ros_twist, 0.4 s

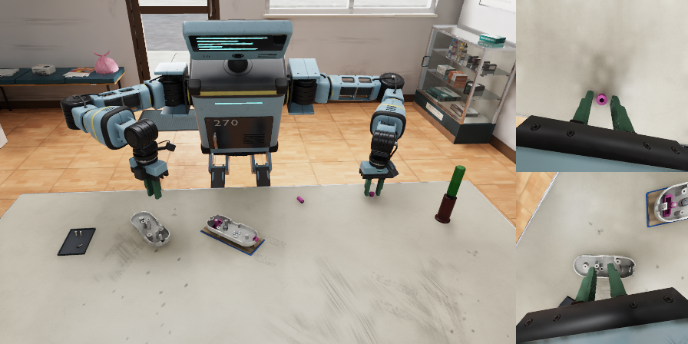R 470 -272 125, -1 2 -100, 57 82 1, 21. L 354 480 20, 0 0 -100, 0 -100 0, 32. Camera 1402 -4 785, -84 5 -54, 6 100 0

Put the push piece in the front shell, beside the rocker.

right_twist: {linear: {x: 0.000, y: 0.000, z: 0.000}, angular: {x: 0.00, y: 0.00, z: 0.00}}
right_gripper: {position: 0.021}
left_twist: {linear: {x: -0.001, y: 0.000, z: 0.003}, angular: {x: 0.00, y: 0.00, z: 0.00}}
left_gripper: {position: 0.000}
